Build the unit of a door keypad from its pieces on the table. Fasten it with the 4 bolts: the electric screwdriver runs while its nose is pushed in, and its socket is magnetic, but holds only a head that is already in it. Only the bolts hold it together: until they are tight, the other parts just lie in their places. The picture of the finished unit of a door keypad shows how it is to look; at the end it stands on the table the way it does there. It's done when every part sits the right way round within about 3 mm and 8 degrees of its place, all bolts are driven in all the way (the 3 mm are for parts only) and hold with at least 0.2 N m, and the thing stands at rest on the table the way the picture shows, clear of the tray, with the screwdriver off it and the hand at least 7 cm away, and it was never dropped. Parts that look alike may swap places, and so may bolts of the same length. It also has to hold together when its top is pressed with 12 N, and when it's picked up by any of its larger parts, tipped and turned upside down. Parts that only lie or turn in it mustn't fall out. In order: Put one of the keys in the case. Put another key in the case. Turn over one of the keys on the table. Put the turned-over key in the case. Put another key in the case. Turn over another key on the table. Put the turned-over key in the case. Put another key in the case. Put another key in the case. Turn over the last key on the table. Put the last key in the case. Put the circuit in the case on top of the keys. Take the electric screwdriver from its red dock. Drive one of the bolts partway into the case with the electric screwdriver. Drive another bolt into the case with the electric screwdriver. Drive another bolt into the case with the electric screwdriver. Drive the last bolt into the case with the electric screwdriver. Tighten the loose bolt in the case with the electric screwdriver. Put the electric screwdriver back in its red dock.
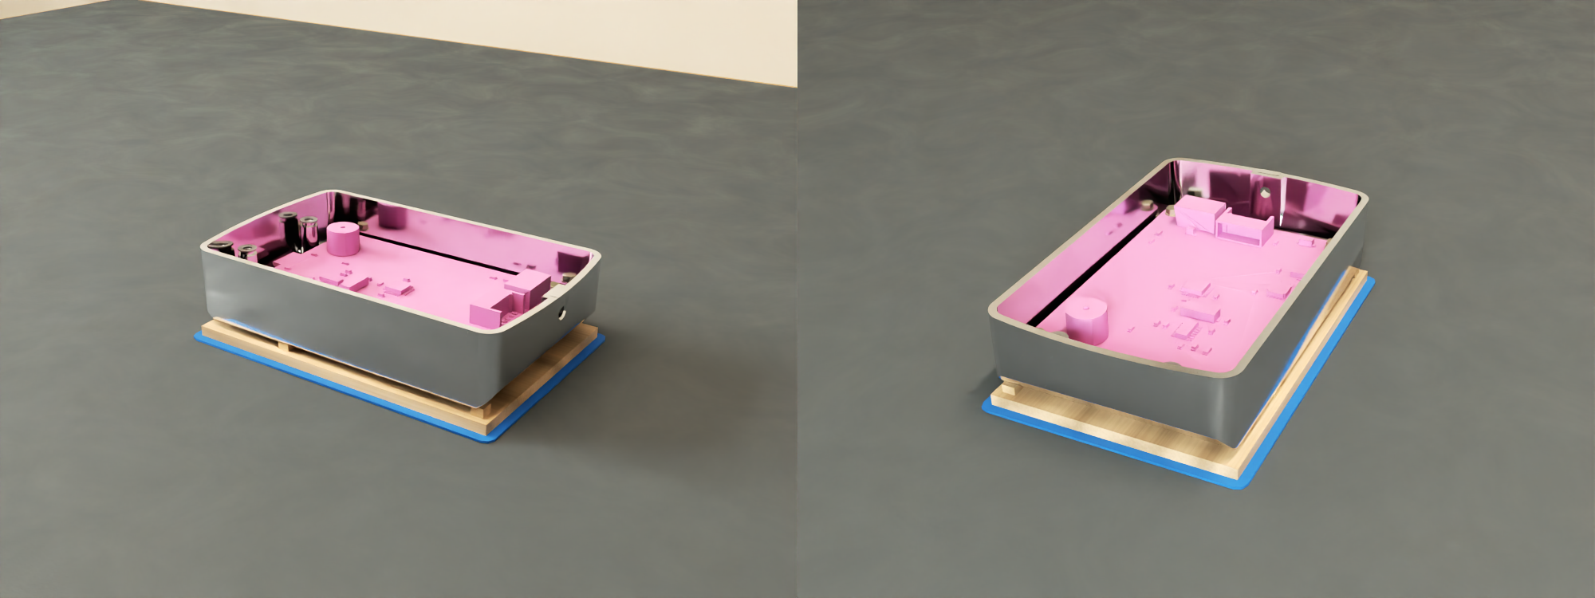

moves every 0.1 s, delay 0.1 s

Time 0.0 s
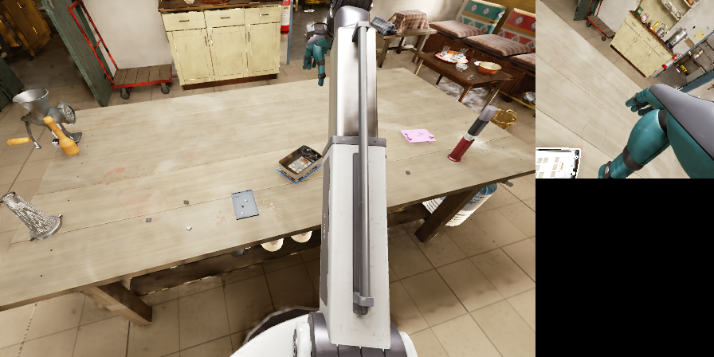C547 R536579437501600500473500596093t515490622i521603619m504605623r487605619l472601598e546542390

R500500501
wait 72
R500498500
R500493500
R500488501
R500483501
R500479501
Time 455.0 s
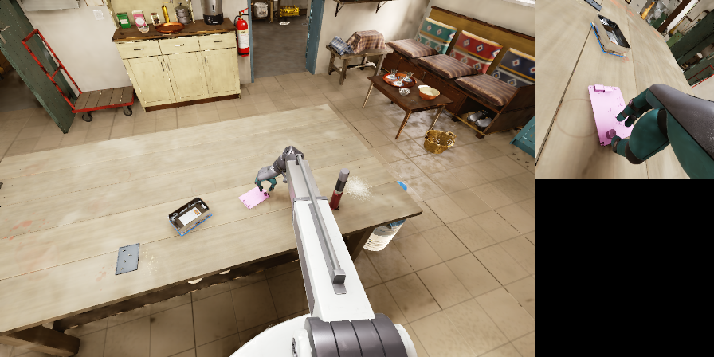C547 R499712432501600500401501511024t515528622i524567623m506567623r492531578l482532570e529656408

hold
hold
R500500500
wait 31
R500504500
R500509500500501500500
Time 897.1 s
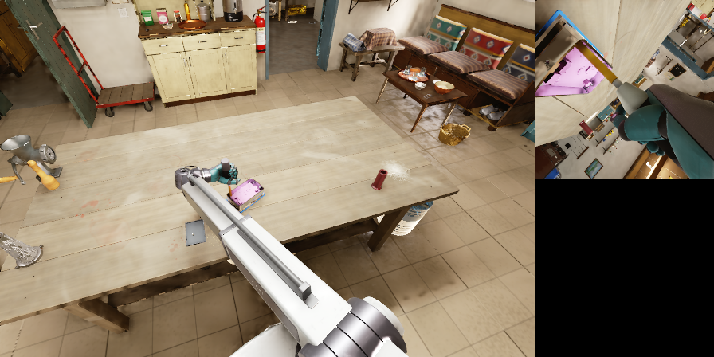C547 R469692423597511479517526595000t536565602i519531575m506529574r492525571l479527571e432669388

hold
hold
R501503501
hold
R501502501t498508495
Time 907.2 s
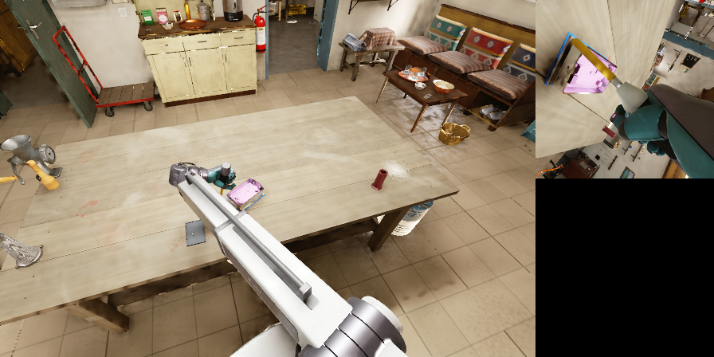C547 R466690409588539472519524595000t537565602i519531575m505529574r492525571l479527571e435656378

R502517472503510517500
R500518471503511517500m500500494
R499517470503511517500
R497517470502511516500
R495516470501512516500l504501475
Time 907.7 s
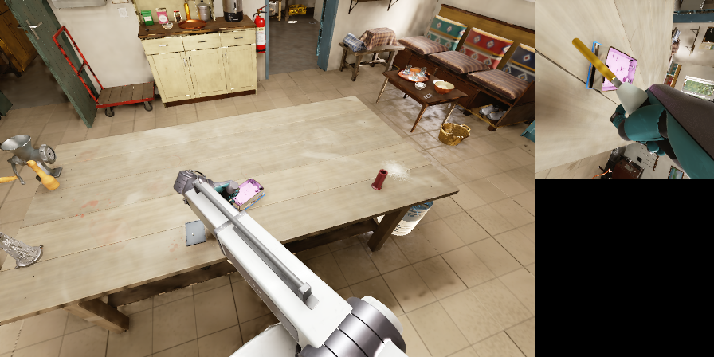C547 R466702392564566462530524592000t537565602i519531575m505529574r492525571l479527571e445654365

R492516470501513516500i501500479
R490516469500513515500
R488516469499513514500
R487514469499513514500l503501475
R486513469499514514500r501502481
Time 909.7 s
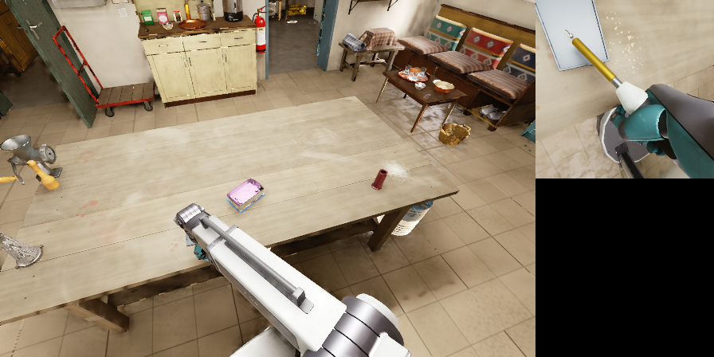C547 R436721342473575440562561549000t537565602i519531575m506529574r492525571l479527571e453658340

hold
R501499501501500499500
hold
hold
hold
Rm500500494r500502481
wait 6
Ri499500480
hold
Rr501502480
hold
hold
Ri500500479
Rl503501475
hold
Rr500502481
R501499502
R502500504500498499500
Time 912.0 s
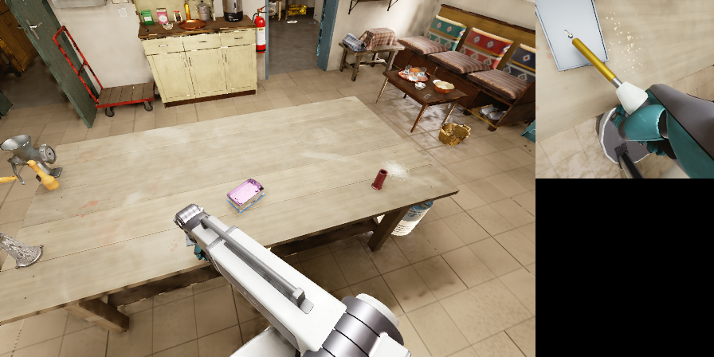C547 R436722342473576440563561549000t537565602i519531575m506529574r492525571l479527571e453658340

R504502507500496499500i501500480
R505504509501494499500
R505504508501494500500
R503503506
R501502504500499500500
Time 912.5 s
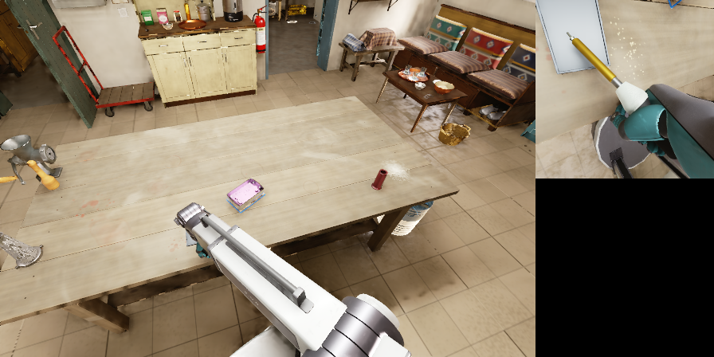C547 R438723345479576438559560553000t537565602i519531575m506529574r492525571l479527571e453660342

R500502503
R499501503m499500494
Rr499502481
Ri500500479
hold
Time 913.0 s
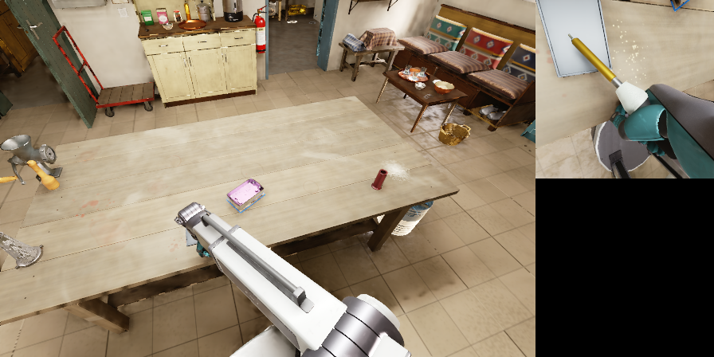C547 R437724346479576438559560554000t537565602i519531575m505529574r492525571l479527571e453661343

Rm500500494
hold
hold
Rt497507496m501500495r500502481
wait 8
Rr501502481
Rt497508495
Ri500500480
hold
hold
hold
Rr500502481
hold
hold
Rm500499494
R500499502500500499500
R499499503
R498499505
R497498506
R496498506r499502481
R496499505
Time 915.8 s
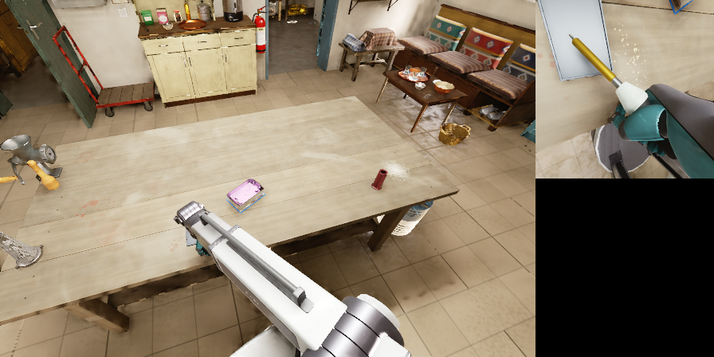C547 R436724348479576438559560554000t537565602i519531575m506529574r492525571l479527571e451661344

R496499505
R496499506
R496499506m500500494
R497499506
R497499505
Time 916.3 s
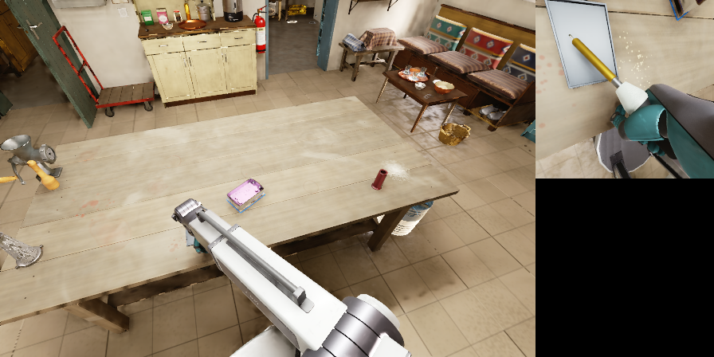C547 R434724350479576438559560554000t537565602i519531575m506529574r491525571l479527571e449661347

R497499505r500502481
R498499504
R499499503
hold
hold
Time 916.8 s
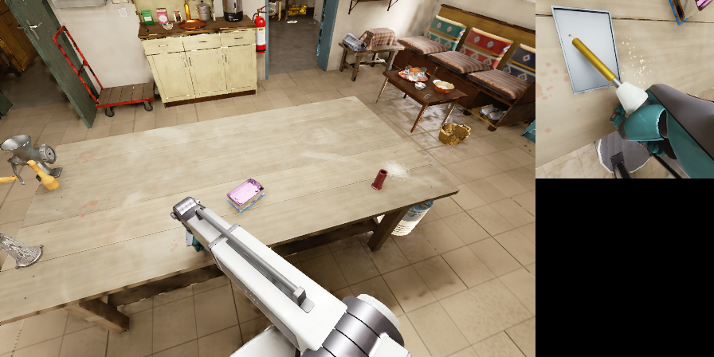C547 R432724352479576438559560554000t537565602i519531575m505529574r492525571l479527571e447661349

hold
hold
hold
hold
Rr501502481
hold
hold
hold
hold
hold
Rr500502481
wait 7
Rm500501495r499502481
hold
R500499502
R499499502
R497499503
R496499504
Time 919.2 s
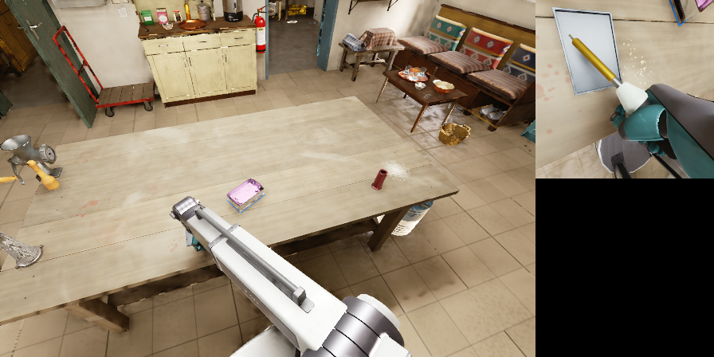C547 R432724352479576438559560554000t537565602i519531575m505529574r491525571l479527571e447661349

R495499505500501500500m500500494r500502481
R494499505500502500500
R495499505500502500500t498508495
R495499505500502500500
R495499504500502500500
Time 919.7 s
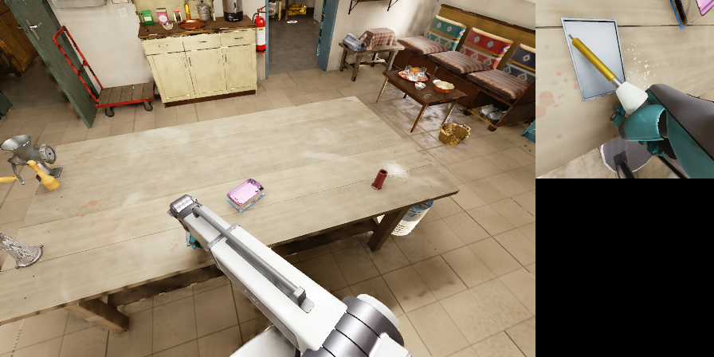C547 R429724355478576439560560552000t537565602i519531575m505529574r492525571l479527571e444661351

R495499502500503500500
R493499499500506500500
R490499497500509500500
R489499497500510499500t497508495
R491499498500509499500m500499494
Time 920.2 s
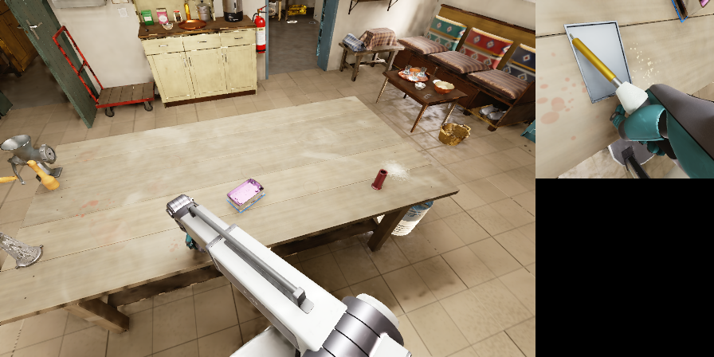C547 R424724354471576441565560546000t537565602i519531575m505529574r492525571l479527571e442661351

R494499499500506500500r501502481
R497499500
R499499501
hold
R500499501
Rr500502481
hold
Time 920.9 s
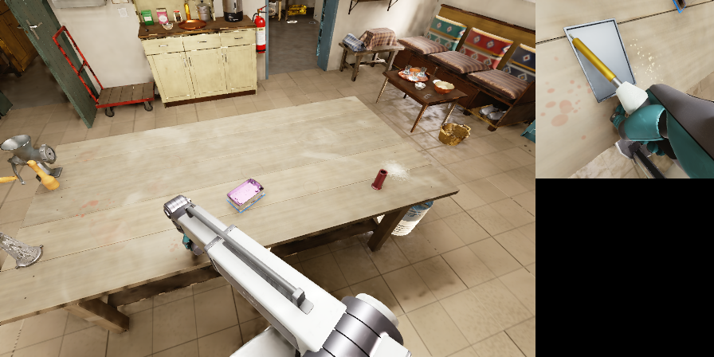C547 R421724354467576444569560541000t536565602i519531575m505529574r492525571l479527571e440661351

hold
hold
hold
Rm501500495
hold
hold
Rr499502481
hold
hold
hold
Rm500500494
hold
Rr500502481
hold
Rt496508495
Rm499500495
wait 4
Rm500500494
hold
Rm501500494
R500499501t497508495
R500499502500500500500
hold
R500500502t498508495
R500499503
R500499503
hold
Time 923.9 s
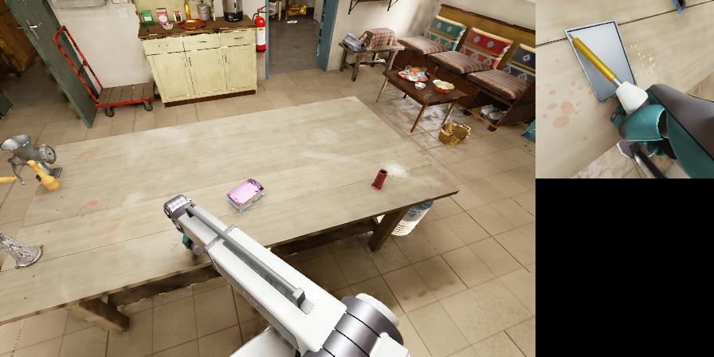C547 R421724354466576444569560541000t537566601i519531575m506529574r492525571l479527571e440661352

R500499502r501502481l504501475
hold
hold
Rr500502481
Rl503501475
hold
hold
hold
hold
Rm500500494l503500475
hold
hold
hold
Rr499502481
hold
hold
hold
Rr500502481
hold
hold
Rm499500495
hold
hold
hold
Rt497508495
Rm500500494
Rm501500494
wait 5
R500499501499500501500
R499498501498501503500
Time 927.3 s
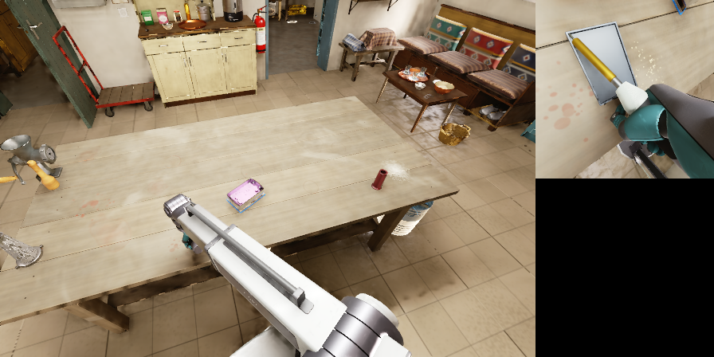C547 R421724355466576444569560540000t537566601i519531575m506529574r492525571l479527571e440661352

R498497501496503506500
R497497501494505508500
R497496500494505509500
R497496500494506509500
R497496501493506510500
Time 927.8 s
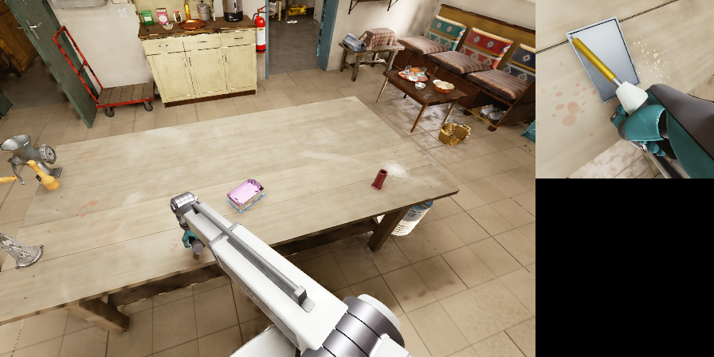C547 R419723355454567442564570531000t537566601i519531575m506529574r492525571l479527571e444662355

R497496501493506510500r501502481
R497496501493506510500
R497495501493506510500
R497495501493505510500r500502481
R498496502494505508500
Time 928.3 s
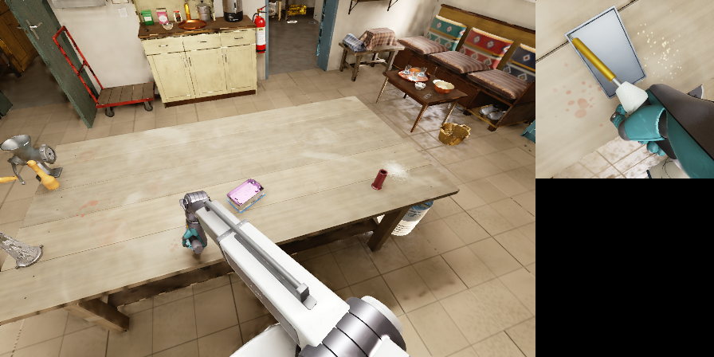C547 R416721354436551442553584515000t537566601i519531575m506529574r492525571l479527571e452664358

R498497502495503506500
R499498501497502504500
hold
hold
hold
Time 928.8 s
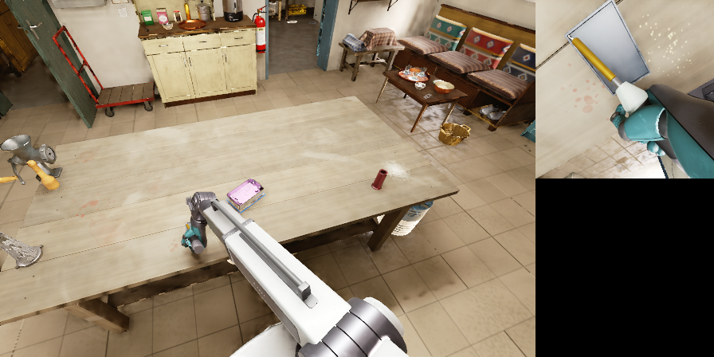C547 R415719355428540443544589506000t537566601i519531575m506529574r492525571l479527571e456665359

Rm500500495
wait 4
Rr499502481
hold
hold
hold
Rr500502481
Ri501500479
hold
hold
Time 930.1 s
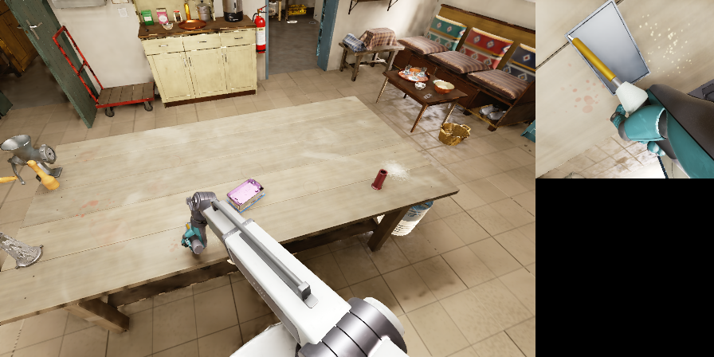C547 R415719355428540443544589506000t537566601i519531575m506529574r492525571l479527571e457665359

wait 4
Rm499499494
Ri500500480
hold
hold
Rm500500495
hold
hold
Rm501500495
hold
hold
R501499501499499500500
R500499501498500501500l503501475
R499498502497502503500
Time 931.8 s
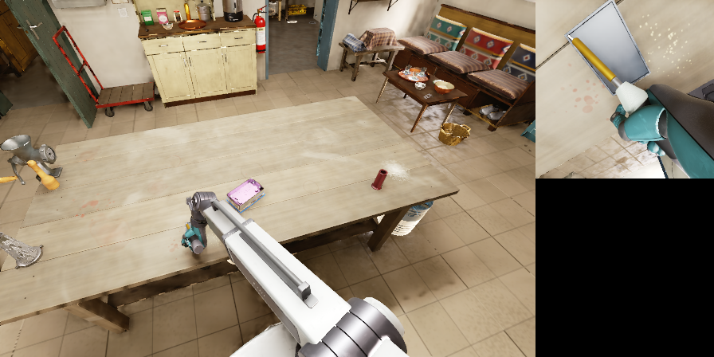C547 R415719355428539443544590506000t537566601i519531575m506529574r492525571l479527571e457665360

R498497502496503506500
R498496502494504508500t496509495
R498495502493505509500
R498495502493506509500
R499496502493506510500
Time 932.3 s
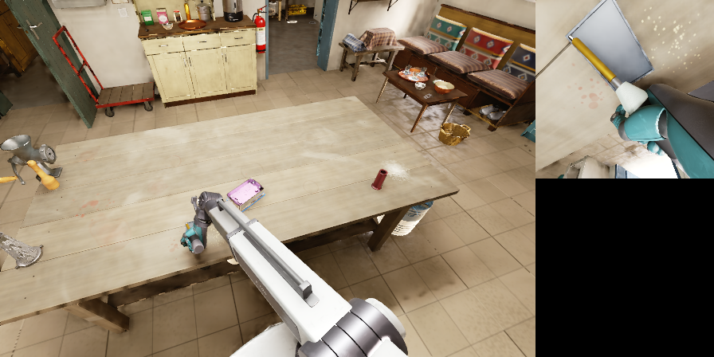C547 R413717356419525447532595495000t536565602i519531575m506529574r492525571l479527571e462669361

R499495502492506510500r501502481
R499495502492506510500
R499495503492506510500m500500494
R500496503493506509500t497509495r500502481
R500496503493505508500
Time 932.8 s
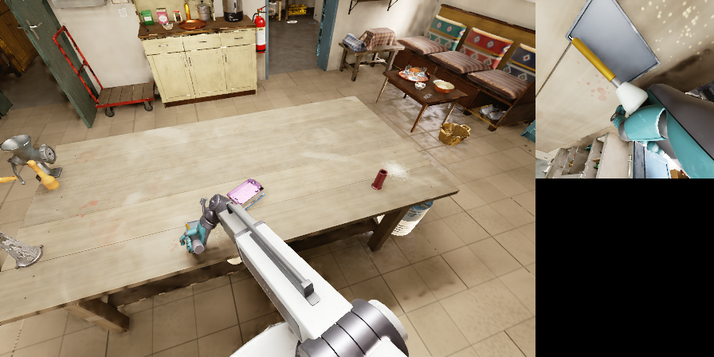C547 R412714357411503455512598481000t536565602i519531575m506529574r492525571l479527571e469675361

R501497502495504506500
R501498501496502503500
hold
Rt498509494i500500480
hold
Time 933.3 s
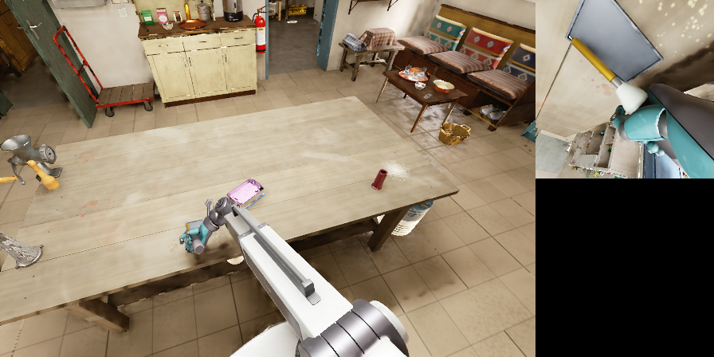C547 R412712357409493460503597476000t537565602i519531575m506529574r492525571l479527571e471677361

hold
Rt497509494
Rm499500495
hold
hold
hold
Rm500500495
hold
Rr499502481
Rm501500495
hold
Rr500502481
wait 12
Rm500500494
hold
hold
hold
Rr501502481
hold
hold
Rt497509494
R500499501r500502481
R500497500
R501495499
R503494498
R505493498500499498500
R506494497502498496500
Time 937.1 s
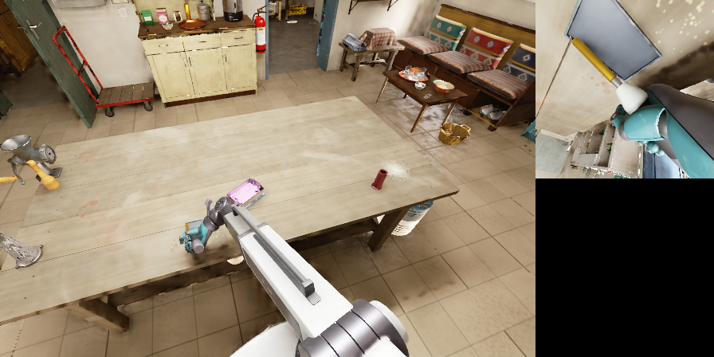C547 R413711356409493460504597475000t537566601i519531575m506529574r492525571l479527571e472675360

R506496496504496494500
R506499496505495492500
R507500497506494490500m499500495
R507501496506494490500
R507501496506493490500
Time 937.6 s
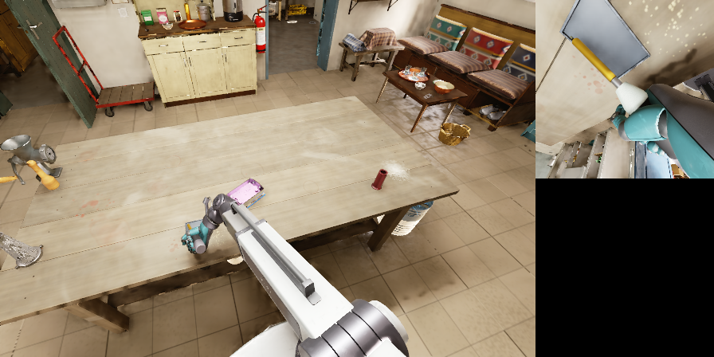C547 R416710354412506454516597482000t537566601i519531575m505529574r492525571l479527571e471670359

R507501497506493489500r499502481
R508501497506494489500m500500495
R507502497506494491500
R506501498505495493500m501500495
R504500499503497495500
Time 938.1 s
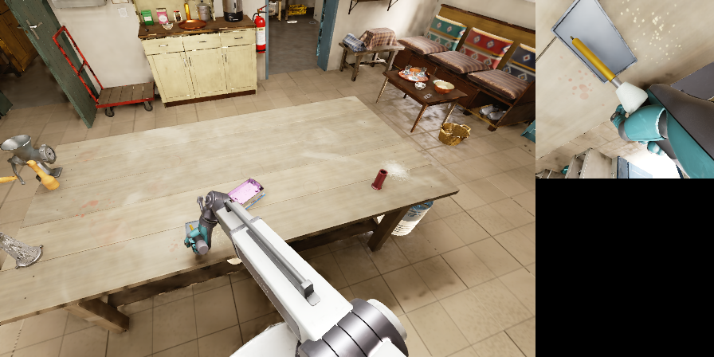C547 R420712352421527445534594496000t537566601i519531575m505529574r491525571l479527571e466663357

R502499500502499497500r500502481
R501499500
Ri501500480
hold
hold
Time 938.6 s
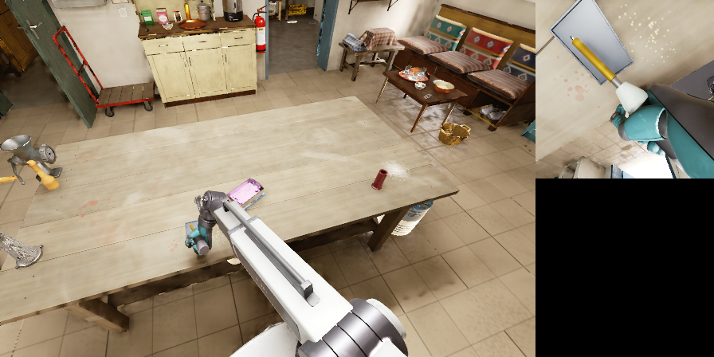C547 R421713351423531445538593499000t537566601i519531575m506529574r492525571l479527571e466662357

hold
hold
hold
Ri500500480
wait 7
Rr501502481
hold
hold
Rm500500495
hold
Rr500502481
hold
hold
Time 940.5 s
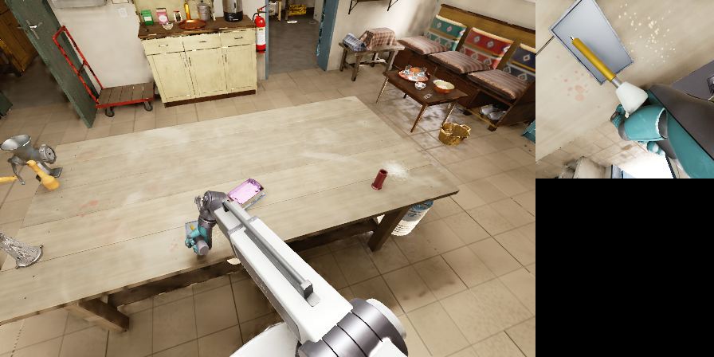C547 R420713351423531445537593499000t537566601i519531575m506529574r492525571l479527571e466662357

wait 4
Rr499502481
hold
hold
R501499501
R502497503500502499500
R504494506498504499500m499500494
R506488511495508500500
R509482516493512500500
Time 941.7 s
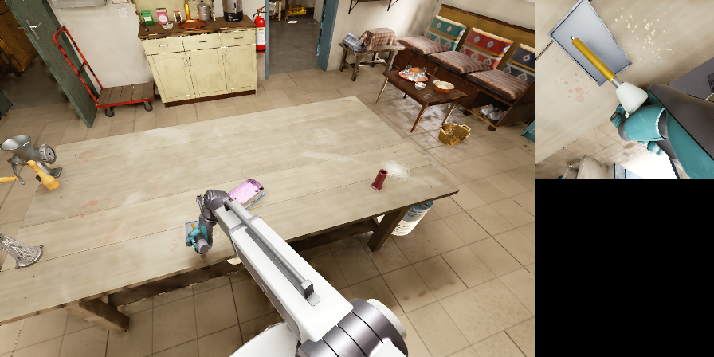C547 R422710354419529449537593493000t537566601i519531575m505529574r491525571l479527571e468661358

R513479520491515500500r500502482
R515478522490516500500m500500495
R515479525489516500500
R515480527489515500500
R516480529489515501500i500500479m501500495
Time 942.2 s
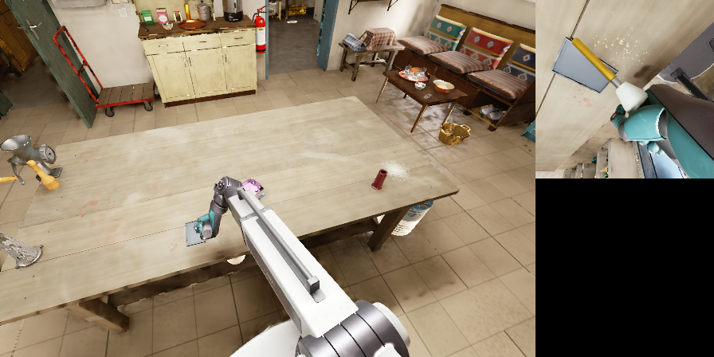C547 R427700364408522467532589469000t537566601i519531575m505529574r492525571l479527571e476657364

R518480530489515501500
R519482531489515501500
R520482533488515501500
R522483535487515502500
R524484535487515502500
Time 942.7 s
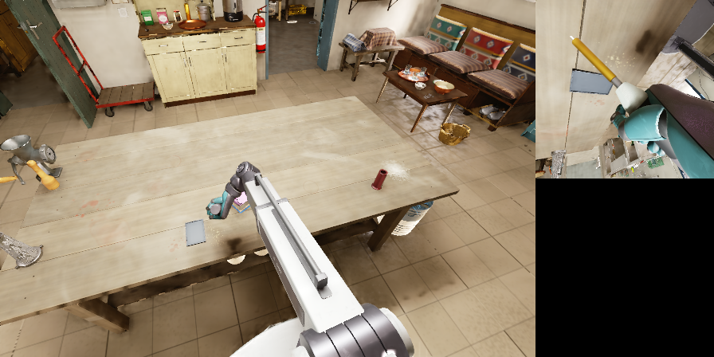C547 R437690381402515489519581444000t537566601i519531575m506529574r492525571l479527571e489653375

R525486537487514502500
R526487538487514502500r501502482
R527489539487514502500
R529490539486513502500
R531492540486512503500
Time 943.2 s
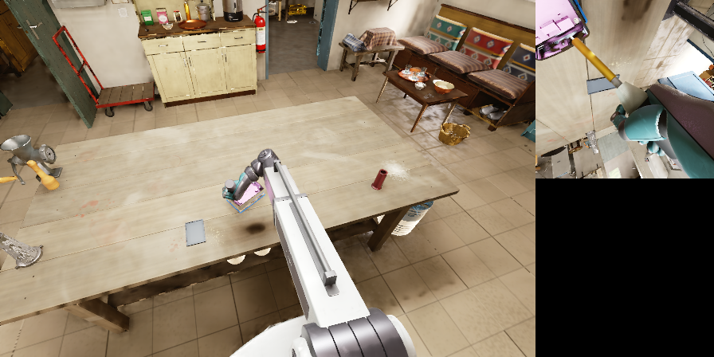C547 R450684401401511511499565424000t537566601i519531575m506529574r492525571l479527571e504652389

R533494542486512503500
R534497542486512503500
R534497542485511503500r500502482
R533499540486510503500
R532500538487509503500
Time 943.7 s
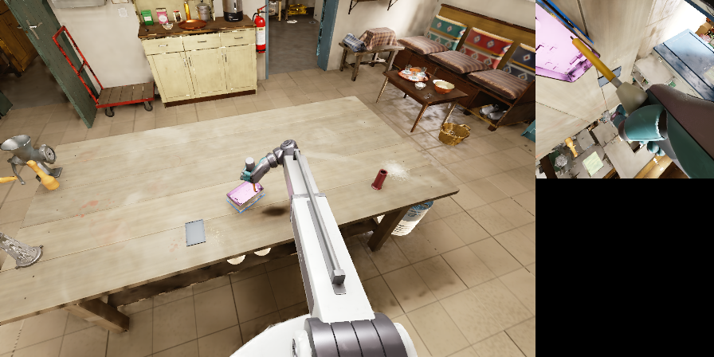C547 R468681423405510528478541412000t537566601i519531575m506529574r492525571l479527571e521655406

R527501530489508503500
R520501521492506502500
R510500510r499502482
Rm500500495
R500499500
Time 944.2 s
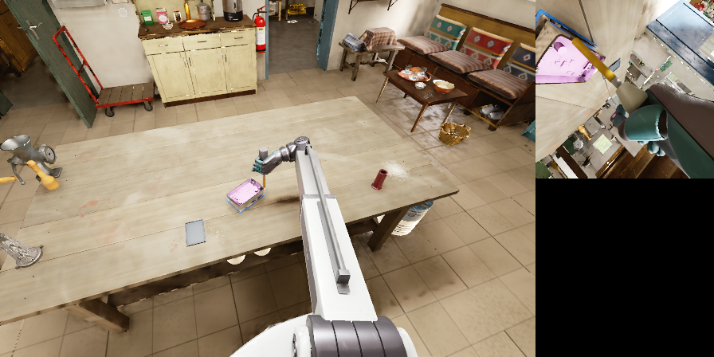C547 R478682435407511536468528409000t537566601i519531575m506529574r492525571l479527571e533659417

R500499500499500499500
hold
hold
hold
hold
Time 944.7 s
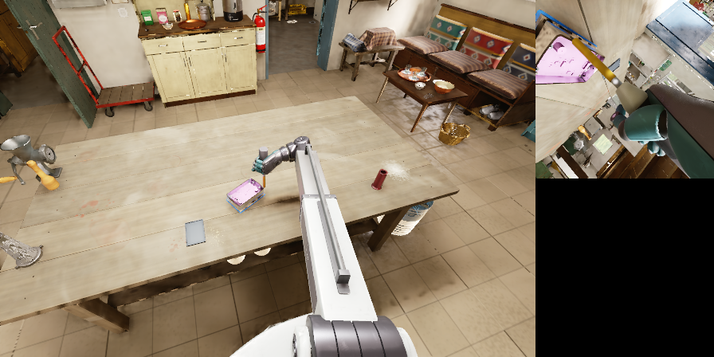C547 R478682435407511536468527409000t537566601i519531575m506529574r491525571l479527571e533659417

Rr500502482
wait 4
Ri500500480
hold
Rm499500495
hold
hold
hold
Rm500500495r501502482
hold
Rm501500495
hold
hold
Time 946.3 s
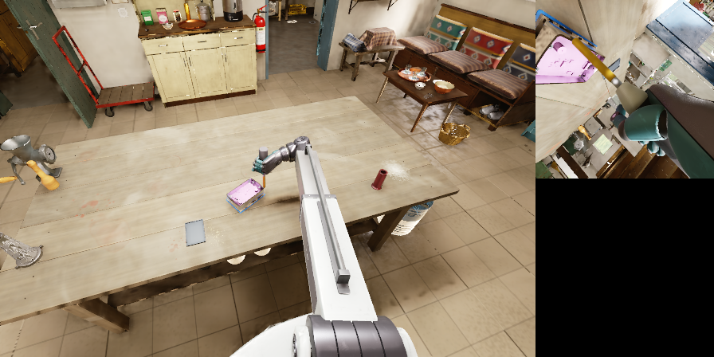C547 R478682435407511536468527409000t537566601i519531575m506529574r492525571l479527571e533659417

hold
R498499500r500502482
R495499501
R492500503
R490503504
R491506503
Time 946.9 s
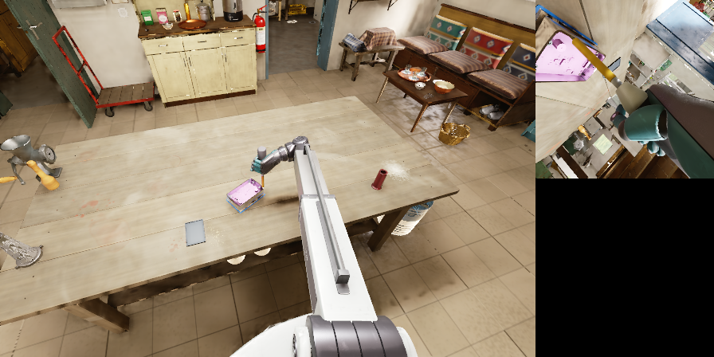C547 R476682436407511536468527409000t537566601i519531575m506529574r492525571l479527571e531659417

R494507501
R497507500r499502481
R499505500
R500502500
hold
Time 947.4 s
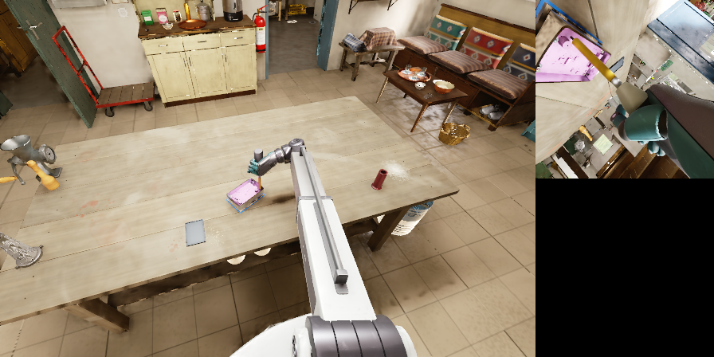C547 R473686436407511536468527409000t537566601i519531575m506529574r492525571l479527571e529663418

hold
hold
hold
Rr500502482
hold
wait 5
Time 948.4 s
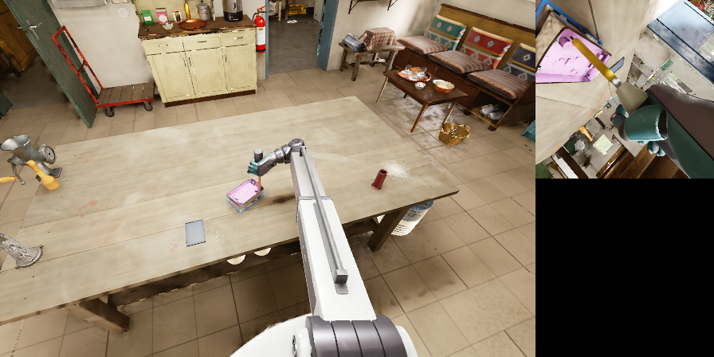C547 R473686436407511536468527409000t537566601i519531575m506529574r492525571l479527571e529663418

R501500500500500500500
Rm500500495
hold
R500499500
hold
hold
